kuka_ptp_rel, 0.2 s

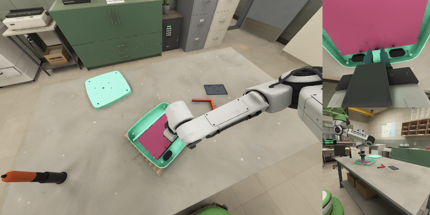R joints 52 77 -125 135 55 -76 64, 660 56 823, 0 0 -100, 46 -89 0, 24. Torso joints 452. Base. Head -20 56. Camera 509 171 1360, 52 -19 -83, -34 -94 0

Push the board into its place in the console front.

PTP_REL {A1 0.31, A2 -0.71, A3 0.95, A4 0.50, A5 0.24, A6 -1.40, A7 3.81}
GRIP(63.9)
